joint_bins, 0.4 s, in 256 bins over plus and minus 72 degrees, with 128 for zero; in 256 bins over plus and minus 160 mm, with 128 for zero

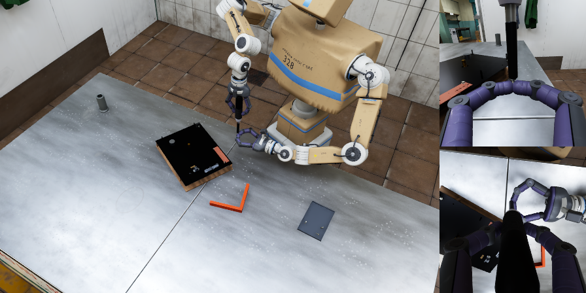R joints 125 -2 -113 84 -66 35 64, 400 -52 215, 0 4 -100, -39 92 4, 22, tips 0 -19 145, 0 20 146. L joints 36 26 -78 87 4 16 130, 402 -54 77, 34 -94 -2, -94 -34 0, 0, tips 0 7 130, 0 -5 131. Torso joints 448. Base. Camera 1184 755 1270, -43 -50 -75, -76 65 0

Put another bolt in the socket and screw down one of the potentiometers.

129 128 126 129 131 129 114 15 128 128 128 128 128 128 128 128 128 128 128 128 128 0 128 128 128 128 128 128 128 128 128 128
